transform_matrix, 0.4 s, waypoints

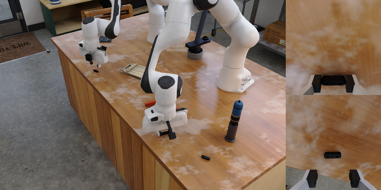R 632 -208 57, 0 0 -100, -37 93 0, 50. L 611 477 21, 0 1 -100, 95 -31 -1, 36. Camera 1173 1180 917, -43 -67 -60, -84 55 -2
right matrix: -0.929 -0.371 -0.005 0.632 -0.371 0.929 0.002 -0.208 0.004 0.004 -1.000 0.057; gripper: 0.050
left matrix: 0.312 0.950 -0.005 0.611 0.950 -0.311 0.009 0.477 0.007 -0.007 -1.000 0.021; gripper: 0.036

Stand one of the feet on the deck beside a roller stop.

right matrix: -0.926 -0.378 -0.005 0.632 -0.378 0.926 0.001 -0.208 0.005 0.003 -1.000 0.058
left matrix: 0.311 0.950 -0.005 0.591 0.950 -0.311 0.009 0.454 0.007 -0.008 -1.000 0.052; gripper: 0.000
